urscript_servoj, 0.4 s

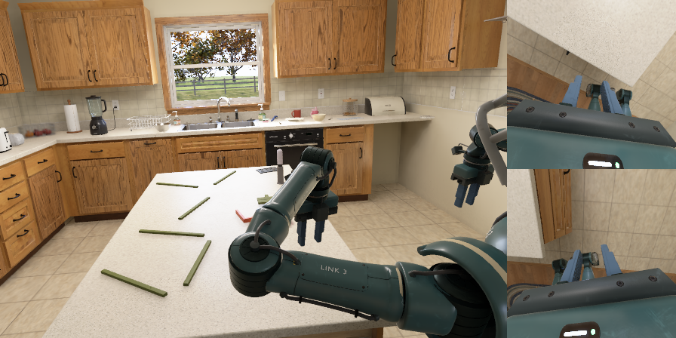R joints 129 59 -108 113 -74 91 -129, 423 -265 263, 17 0 -98, 0 -100 0, 36. L joints 103 60 -76 113 -82 105 -126, 423 265 263, 17 0 -99, -1 -100 0, 36. Torso joints 300. Base. Camera -273 664 662, 90 -34 -26, -36 -93 -5
servoj([2.2595, 1.0355, -1.8935, 1.9638, -1.2850, 1.5896, -2.2471]) # right
rq_move(172) # right
servoj([1.7914, 1.0448, -1.3219, 1.9665, -1.4359, 1.8294, -2.2039]) # left
rq_move(172) # left
set_torso([0.300])
set_base([0.000, 0.000, 0.0000])

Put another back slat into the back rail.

servoj([2.2595, 1.0358, -1.8938, 1.9634, -1.2848, 1.5905, -2.2477]) # right
servoj([1.7919, 1.0447, -1.3215, 1.9681, -1.4362, 1.8290, -2.2024]) # left
set_base([0.003, 0.047, -0.1409])
